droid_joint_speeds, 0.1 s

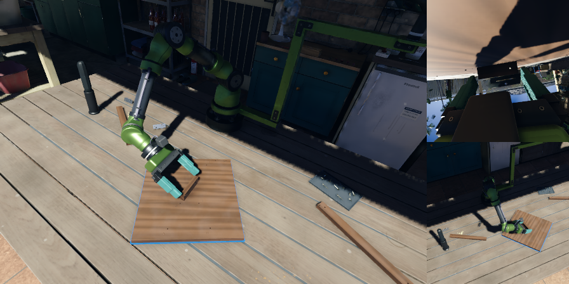R joints 24 51 21 97 24 74 22, 418 122 46, -12 84 -53, -99 -15 0, 94. Camera 792 431 593, -67 -40 -62, -57 82 8

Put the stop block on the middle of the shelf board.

[-0.01, 0.05, -0.01, -0.01, 0.01, -0.04, -0.02, 0.00]
